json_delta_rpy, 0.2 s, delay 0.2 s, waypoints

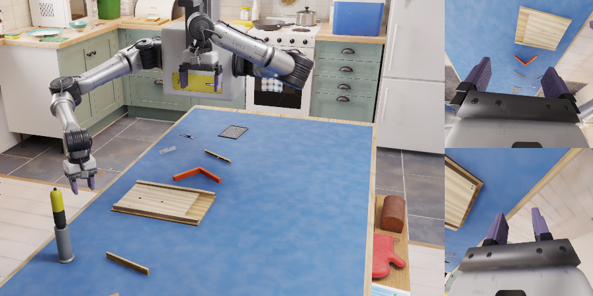R 599 -229 94, 0 0 -100, 78 -63 0, 45. L 507 166 461, 0 -1 -100, 0 -100 1, 94. Base. Camera 1824 636 877, -87 -27 -41, -29 96 0

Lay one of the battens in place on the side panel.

{"right": {"position": {"x": -0.1, "y": -0.1, "z": 0.5}, "rotation": {"roll": 0.0, "pitch": -0.2, "yaw": 0.2}}, "left": {"position": {"x": 0.0, "y": 0.2, "z": -0.7}}, "base": {"forward": 20.3, "left": 0.3, "turn_left": 2.8}}
